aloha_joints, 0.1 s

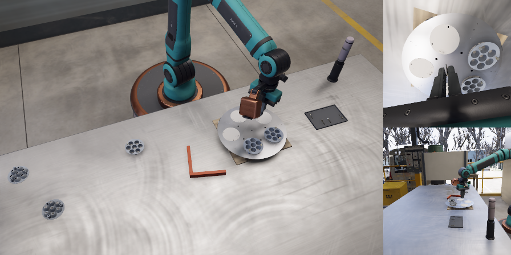R joints -38 0 111 -8 67 81, 537 334 94, 11 -9 -99, 64 76 0, 6. Base. Camera 1384 87 1046, -63 -1 -78, -2 100 0
[-0.662, 0.001, 1.941, -0.147, 1.178, 1.418, 0.06, 0.000, 0.000, 0.000]

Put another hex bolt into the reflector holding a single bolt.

[-0.607, -0.031, 1.981, -0.286, 1.190, 1.564, 0.00, 0.000, 0.000, 0.000]
